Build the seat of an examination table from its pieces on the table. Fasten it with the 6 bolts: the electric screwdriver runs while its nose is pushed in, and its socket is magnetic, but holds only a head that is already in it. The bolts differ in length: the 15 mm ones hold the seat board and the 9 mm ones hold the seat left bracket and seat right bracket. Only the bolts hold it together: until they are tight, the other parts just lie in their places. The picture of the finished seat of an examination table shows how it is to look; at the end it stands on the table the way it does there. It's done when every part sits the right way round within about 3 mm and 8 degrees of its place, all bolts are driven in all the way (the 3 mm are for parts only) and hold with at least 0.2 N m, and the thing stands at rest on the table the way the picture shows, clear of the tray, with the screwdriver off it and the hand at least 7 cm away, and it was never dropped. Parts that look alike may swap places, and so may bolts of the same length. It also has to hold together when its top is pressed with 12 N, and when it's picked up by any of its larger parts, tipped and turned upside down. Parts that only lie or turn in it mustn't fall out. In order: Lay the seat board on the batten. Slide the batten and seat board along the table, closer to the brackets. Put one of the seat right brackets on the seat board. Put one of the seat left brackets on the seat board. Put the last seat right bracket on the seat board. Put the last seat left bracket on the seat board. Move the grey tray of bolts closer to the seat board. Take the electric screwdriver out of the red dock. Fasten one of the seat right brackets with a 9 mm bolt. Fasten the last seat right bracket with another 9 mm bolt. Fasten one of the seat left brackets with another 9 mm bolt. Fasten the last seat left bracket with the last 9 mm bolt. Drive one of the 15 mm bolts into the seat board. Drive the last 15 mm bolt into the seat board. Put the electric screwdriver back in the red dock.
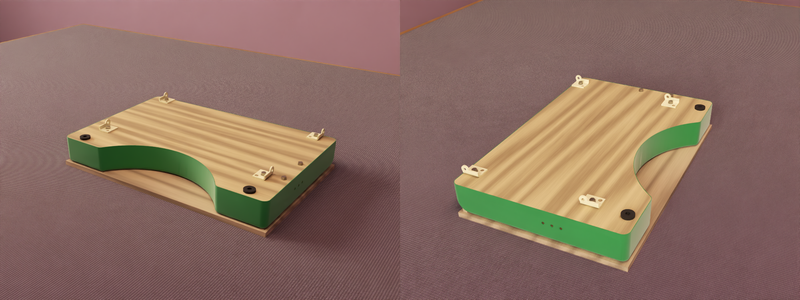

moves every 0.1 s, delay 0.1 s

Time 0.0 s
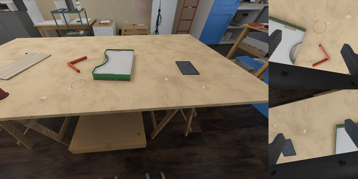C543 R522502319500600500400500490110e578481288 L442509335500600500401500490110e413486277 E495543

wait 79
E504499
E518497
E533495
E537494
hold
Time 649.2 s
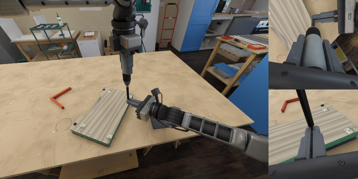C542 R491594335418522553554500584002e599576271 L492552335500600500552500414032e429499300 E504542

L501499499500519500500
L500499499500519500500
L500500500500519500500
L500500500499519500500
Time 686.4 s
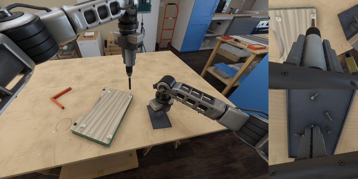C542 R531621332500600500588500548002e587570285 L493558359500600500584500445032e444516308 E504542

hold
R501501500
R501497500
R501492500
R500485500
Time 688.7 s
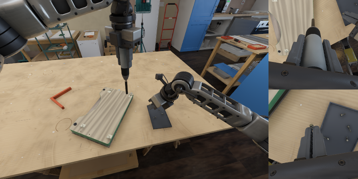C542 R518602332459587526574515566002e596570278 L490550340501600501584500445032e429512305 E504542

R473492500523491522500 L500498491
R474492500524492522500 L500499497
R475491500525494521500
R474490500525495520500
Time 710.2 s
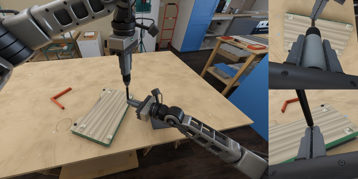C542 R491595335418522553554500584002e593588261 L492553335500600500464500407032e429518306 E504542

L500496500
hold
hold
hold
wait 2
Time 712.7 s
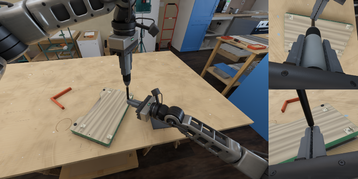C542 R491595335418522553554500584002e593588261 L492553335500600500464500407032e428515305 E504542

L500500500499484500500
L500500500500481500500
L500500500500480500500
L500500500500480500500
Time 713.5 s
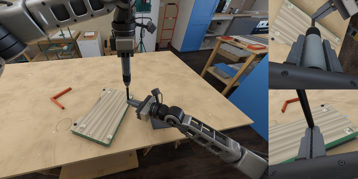C542 R491595335418522553554500584001e593588261 L492553335500600500513500401032e428514305 E504542

L499500500500480500500
L499500500500481500500
L500500500500481500500
L500500500500481500500
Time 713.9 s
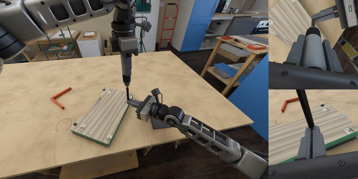C542 R491595335418522553554500584002e593588261 L492553335501600500541500409032e427514305 E504542

L500500500500481500500
L500500500500481500500
L500500500500481500500
L500500500500480500500
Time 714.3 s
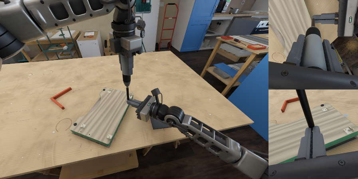C542 R491595335418522553554500584002e593588261 L492554335501600500565500424032e427513305 E504542

L499500500500480500500
L499500500500481500500
L500500500500484500500
L500500500500493500500
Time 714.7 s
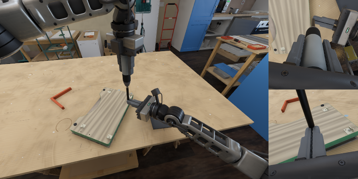C542 R491595335418522553554500584001e593588261 L491554335501600500585499447032e427512304 E504542

L500500500500502500500
L500500500500506500500
L500500500500507500500
hold
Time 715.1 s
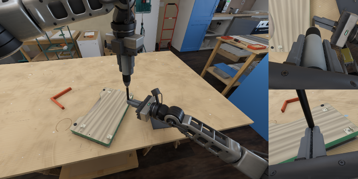C542 R491595335418522553554500584002e593588261 L491554335501600500586499449032e427512304 E504542

hold
hold
hold
Le502511503
hold
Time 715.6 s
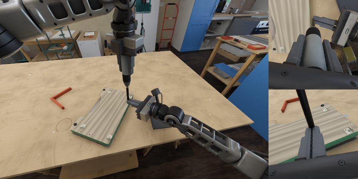C542 R491595335418522553554500584001e593588261 L491554335501600500584499446032e427512304 E504542

hold
R500499499
hold
R500500500500500501514
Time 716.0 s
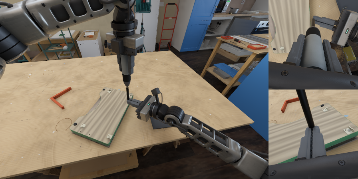C542 R491594335418522553554500584001e593588261 L491553335501600500584499446032e428515305 E504542

R500500500500500500510 L500499500
hold
R500501499500500500500
hold
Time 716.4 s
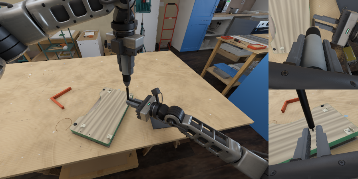C542 R491594335418522553554500584011e593588261 L491553335501600500584499446032e428515305 E504542

hold
L500497499
L500491499e501489497
L500486499e502483496
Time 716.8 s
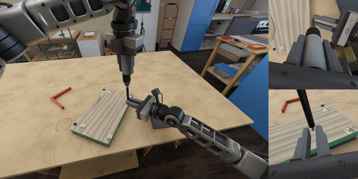C542 R491594335418522553554500584011e593588261 L491553335501600500584499446032e428515305 E504542

L501484500
L500487501
L500493500
hold
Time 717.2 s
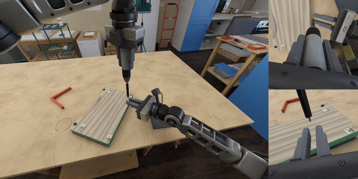C542 R491594335418522553554500584011e593588261 L491547335501600500584499446032e428509304 E504542

hold
hold
hold
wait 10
R501500499500500500503 L499499501
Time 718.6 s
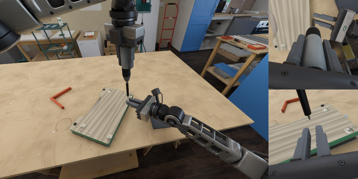C542 R491594335418522553554500584011e593588261 L492547335501600500584499446032e428509304 E504542

R505501496499500498500 L494501506
R505503493496500495493 L488504513
R489508500491500487500 L481508520
R470512509487500480495 L476510525
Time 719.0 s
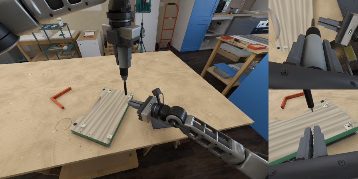C542 R492596333420529552554500584005e594588260 L488548339501600500584500446032e427510304 E504542

R463513512485500478500e453496543 L471511530
R467514510486501480500 L468511533
R479513506491501486500 L468512535500500501500
R489513502496500493500 L468513535
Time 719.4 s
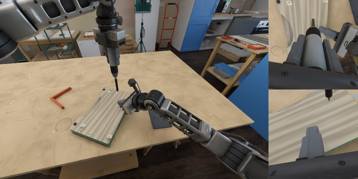C542 R478601337433560543555500584000e576587275 L475554352501600500584499446032e423514304 E504542

R497513500498500497500 L468513534
R499511500 L468513532
R499510499 L473515528
R500509499 L480517522
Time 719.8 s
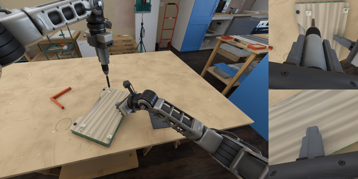C542 R476607338436565542555500584000e571587277 L459561367500600499584499446032e425518305 E504542

R501508499 L490516512
R501507500 L497513504
R500505500 L500508500
hold
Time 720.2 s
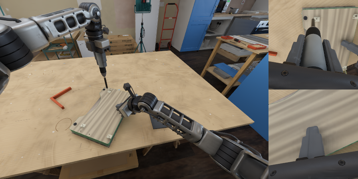C542 R476609338436564542555500584000e571587276 L456567371500600500584500446032e426521306 E504542

hold
hold
hold
hold
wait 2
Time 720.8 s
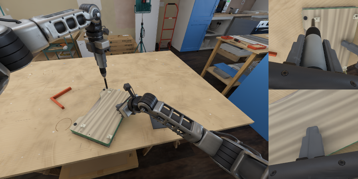C542 R476609338435564542555500584000e571588276 L456567370500600500584500446032e426521306 E504542

hold
hold
hold
hold
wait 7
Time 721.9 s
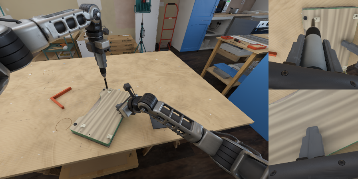C542 R476609338435564542555500584000e571588276 L457567370500600500584500446032e426521306 E504542

hold
L502500499
L505502497
L506504496
L506504496
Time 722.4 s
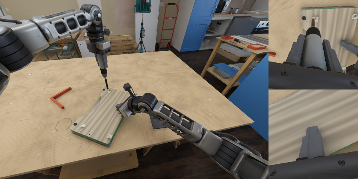C542 R476609338435564542555500584000e571588276 L458568370500600500584500446032e426521306 E504542

L504503498
L502503500
L500503501
L500503500
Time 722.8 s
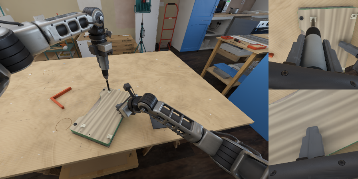C542 R476609338435564542555500584000e571588276 L459570369500600500584500446032e425522306 E504542

hold
hold
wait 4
L499499501
L499500502
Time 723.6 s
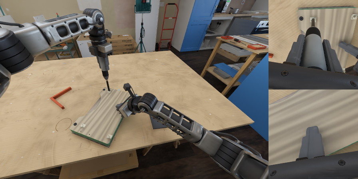C542 R476609338435564542555500584000e571588276 L459570369500600500584500446032e425523306 E504542

hold
L500501499
L500500498
L500500498
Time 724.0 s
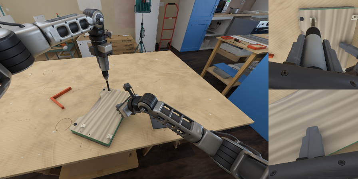C542 R476609338435564542555500584000e571588276 L459571369500600500584500446032e425523306 E504542

L500500499
L501500500
L502500501
L502500502
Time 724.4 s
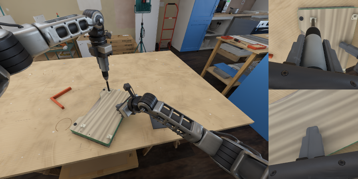C542 R476609338435564542555500584000e571588276 L459571369500600500584500446032e425523306 E504542

L500501501
L499501500
L498500500
L497500500
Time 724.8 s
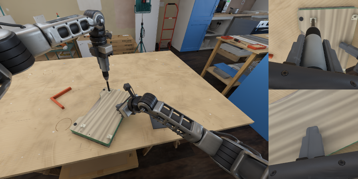C542 R476609338436564542555500584000e571588276 L459571369500600500584500446032e425523306 E504542

L499500500
hold
L501500500
hold
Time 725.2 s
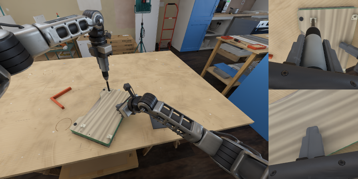C542 R476609338435564542555500584000e571588276 L459571369500600500584500446032e425523306 E504542

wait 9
L500502500
R500506499 L500503500
L500504500
R501506500
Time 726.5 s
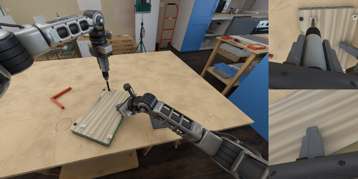C542 R476609338435564542555500584000e571588276 L459572369500600500584500446032e425523306 E504542

R501506500 L500504501
L500505501
hold
R501507500 L500504500
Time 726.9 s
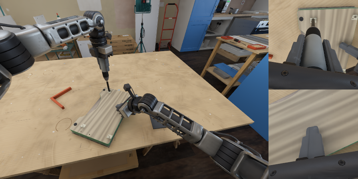C542 R476609338435563542555500584000e571588276 L459572369500600500584500446032e425524306 E504542

L500505500
hold
hold
R501508500 L500505501
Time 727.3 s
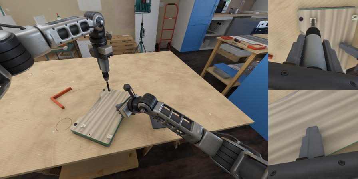C542 R476609338435563542555500584000e571588276 L459572369500600500584500446032e425524306 E504542

hold
L500505501
hold
L500506500
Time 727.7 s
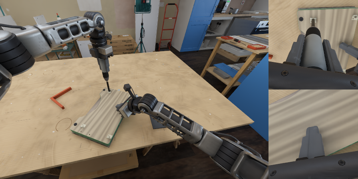C541 R476610338435563543555500584000e571588276 L459573369500600500584500446032e425524306 E504542

hold
hold
hold
hold
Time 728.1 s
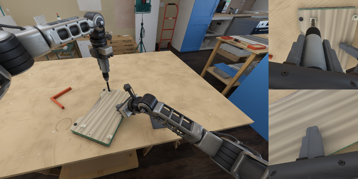C541 R476610338435563543555500584000e571588276 L459573369500600500584500446032e425524306 E504542

L500506501
hold
hold
hold
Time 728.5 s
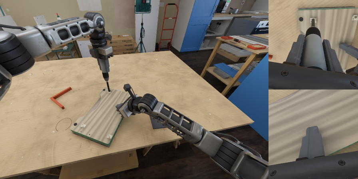C541 R476610338435563543555500584000e571588276 L459573369500600500584500446032e425524306 E504542

hold
hold
L500506501
hold
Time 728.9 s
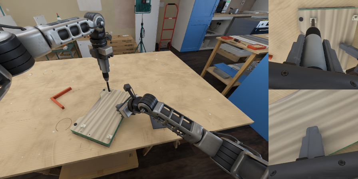C541 R476610338435563543555500584000e571588276 L459573369500600500584500446032e425524306 E504542

hold
hold
hold
R501509499 L500506500
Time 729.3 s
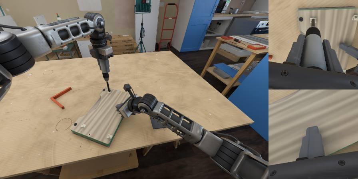C541 R476610338435563543555500584000e571588276 L459573369500600500584500446032e425524306 E504542

hold
R501508500
R501508500
L500506501
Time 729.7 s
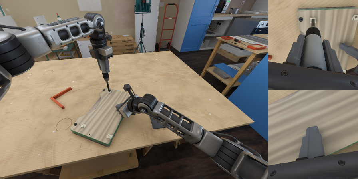C541 R476610338435563543555500584000e571588276 L459573369500600500584500446032e425524306 E504542

hold
hold
hold
hold
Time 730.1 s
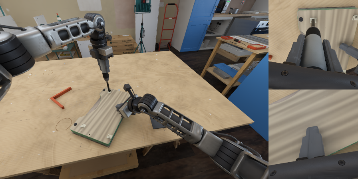C541 R476610338435563543555500584000e571588276 L459574369500600500584500446032e425524306 E504542

L500506501
hold
hold
hold
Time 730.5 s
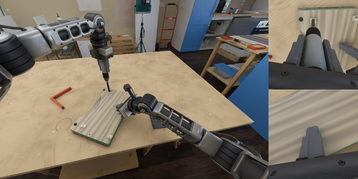C541 R476610338435563543555500584000e571588276 L459574369500600500584500446032e425524306 E504542

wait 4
Re495505494 Le498514501
Le498514501
Le498514501
Le498514501
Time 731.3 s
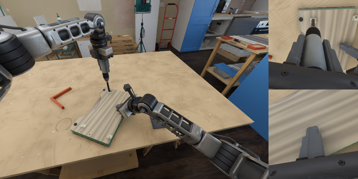C541 R476610338435563543555500584000e570589274 L459574369500600500584500446032e425524306 E504542

Le498514501
Le498514501
Le498514501
Le498514501
Le498514501
Le498514501
Le498514501
Le498514501
Le498514501
Le498514501
Le498514501
Le498514501
Le498514501
Le498514501
Le498514501
Le498514501
Le498514501
Le498514501
Le498514501
Le498514501
Le498514501
Le498514501
Le498514501
Le498514501
Le498514501
Le498514501
Le498514501
Le498514501
Le498514501
Le498514501
Le498514501
Le498514501
Le498514501
Le498514501
Le498514501
Le498514501
Le498514501
Le498514501
L500502501e499512501
Re500500499 L500496501
L499489501e501498500
Re500505500 L499479501
